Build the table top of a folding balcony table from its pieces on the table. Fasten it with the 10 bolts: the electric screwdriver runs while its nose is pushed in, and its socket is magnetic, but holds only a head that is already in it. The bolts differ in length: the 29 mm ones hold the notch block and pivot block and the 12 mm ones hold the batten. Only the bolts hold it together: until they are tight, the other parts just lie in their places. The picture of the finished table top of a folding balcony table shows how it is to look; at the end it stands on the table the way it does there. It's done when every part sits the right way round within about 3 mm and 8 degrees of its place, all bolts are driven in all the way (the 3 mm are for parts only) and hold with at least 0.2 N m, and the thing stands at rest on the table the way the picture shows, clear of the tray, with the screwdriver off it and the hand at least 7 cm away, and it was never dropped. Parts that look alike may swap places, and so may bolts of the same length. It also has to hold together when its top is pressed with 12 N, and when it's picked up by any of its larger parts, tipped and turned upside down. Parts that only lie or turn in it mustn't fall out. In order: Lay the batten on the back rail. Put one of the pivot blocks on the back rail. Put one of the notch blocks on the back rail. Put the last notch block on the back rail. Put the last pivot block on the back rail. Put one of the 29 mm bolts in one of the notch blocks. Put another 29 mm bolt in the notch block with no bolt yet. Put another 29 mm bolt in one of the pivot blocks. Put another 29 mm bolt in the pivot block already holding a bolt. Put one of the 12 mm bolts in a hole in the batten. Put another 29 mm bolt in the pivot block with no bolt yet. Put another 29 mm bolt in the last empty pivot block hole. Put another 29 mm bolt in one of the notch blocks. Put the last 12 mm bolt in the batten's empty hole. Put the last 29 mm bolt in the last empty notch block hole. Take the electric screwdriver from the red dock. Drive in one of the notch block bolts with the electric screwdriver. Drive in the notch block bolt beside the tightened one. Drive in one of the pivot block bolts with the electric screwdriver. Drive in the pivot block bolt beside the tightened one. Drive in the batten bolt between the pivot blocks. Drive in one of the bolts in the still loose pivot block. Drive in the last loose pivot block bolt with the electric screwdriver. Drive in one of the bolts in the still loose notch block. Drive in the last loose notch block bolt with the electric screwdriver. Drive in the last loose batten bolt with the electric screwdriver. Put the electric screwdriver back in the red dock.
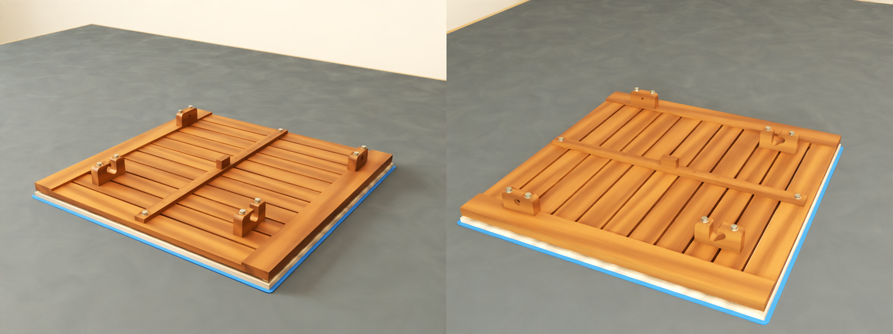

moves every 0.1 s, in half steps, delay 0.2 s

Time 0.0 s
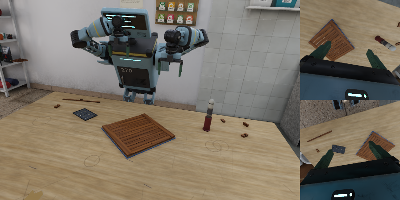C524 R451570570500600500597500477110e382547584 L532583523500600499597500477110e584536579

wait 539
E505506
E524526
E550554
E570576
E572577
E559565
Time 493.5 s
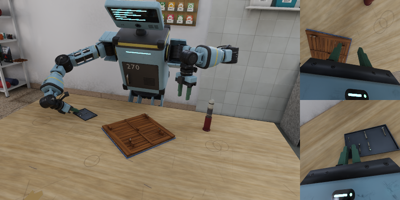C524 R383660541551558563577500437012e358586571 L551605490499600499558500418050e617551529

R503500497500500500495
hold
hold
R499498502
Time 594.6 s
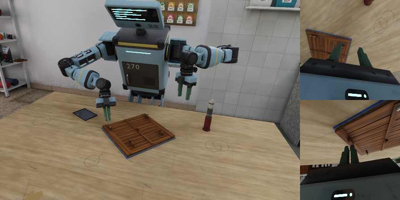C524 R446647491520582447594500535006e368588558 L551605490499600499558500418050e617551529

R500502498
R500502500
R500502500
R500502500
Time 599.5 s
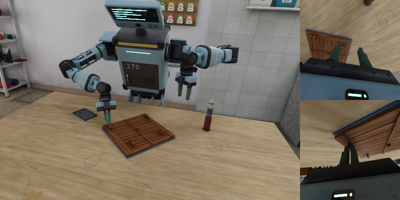C524 R446653491520582447594500535006e369591558 L551605490499600499558500418050e617551529

hold
R500500498
hold
R500502500
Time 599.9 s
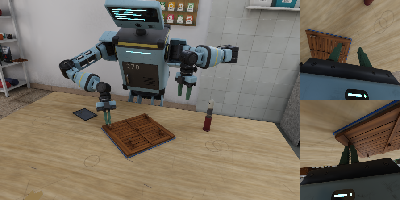C524 R446653491520582447594500535006e369591558 L551605490499600499558500418050e617551529

hold
R500504500
hold
R500502500
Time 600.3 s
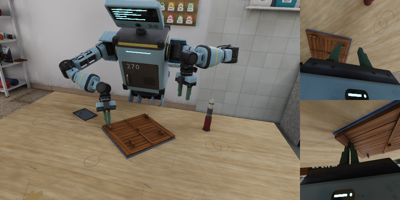C524 R446653491520582447594500535006e369592558 L551605490499600499558500418050e617551529

R498504500
hold
hold
hold
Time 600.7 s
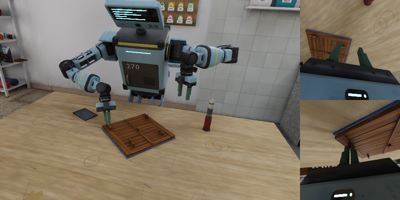C524 R446653491520582447594500535006e369592558 L551605490499600499558500418050e617551529

hold
hold
hold
hold
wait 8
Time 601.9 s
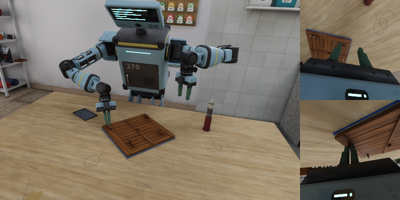C524 R446653491520582446594500535006e369592558 L551605490499600499558500418050e617551529

R500504500500500502514
R500504500500500502505
R500502500502500500507
R500500500
hold
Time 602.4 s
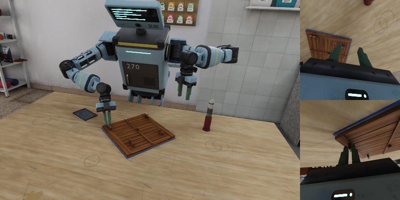C524 R446654491520582447593500536014e370592558 L551605490499600499558500418050e617551529

R499494502
R499484504500500500504
R498474507
R498466507500500500510
